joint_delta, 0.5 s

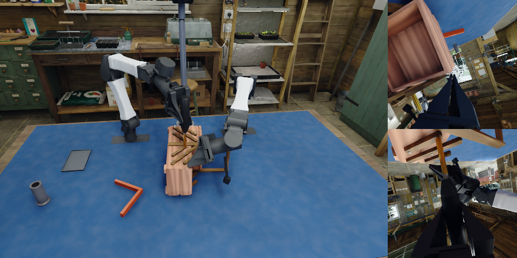R joints 46 -18 109 18 105 5, 367 -44 290, 82 47 -32, -49 87 0, 35. L joints 24 31 79 28 24 -79, 484 -39 166, -12 -95 -30, 80 -27 54, 3. Camera 1113 -134 744, -82 14 -55, 15 99 2

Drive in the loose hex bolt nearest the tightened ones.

R500500491507500500490 L500500500500500500501
